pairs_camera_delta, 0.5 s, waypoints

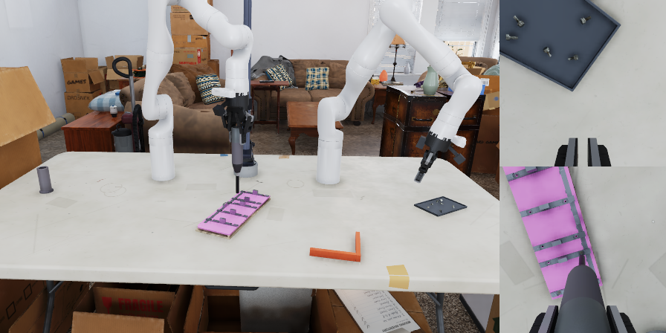R -40 -99 1328, 0 94 34, -75 -23 63, 38. L 566 28 1347, -30 88 37, -46 20 -86, 8. Camera 585, 0 -94 -33

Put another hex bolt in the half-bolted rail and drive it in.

R: position x=+0 y=-1 z=+0 grip=-10 | L: position x=+45 y=+31 z=+15 rotation rx=+3.0 ry=-17.1 rz=-11.5 grip=+1
